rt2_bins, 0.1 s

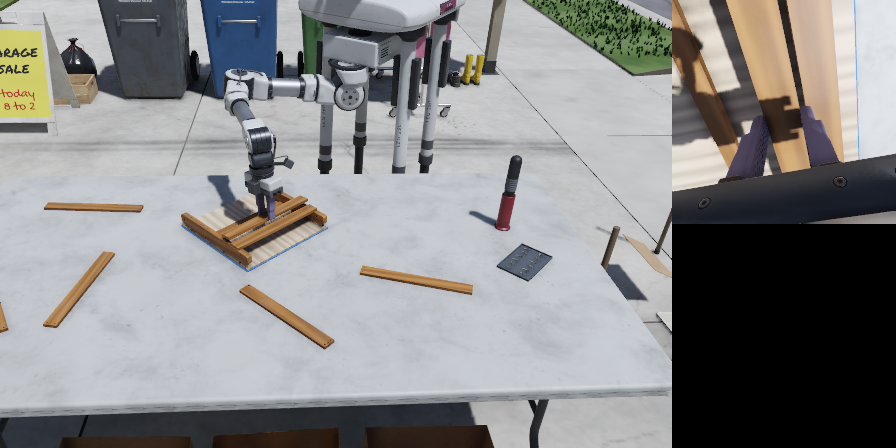R 747 38 836, 1 7 -100, 21 98 7, 32. Base. Camera 1873 933 1727, -72 -43 -54, -52 85 2

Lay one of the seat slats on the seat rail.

0 127 128 128 128 128 128 208 128 128 128
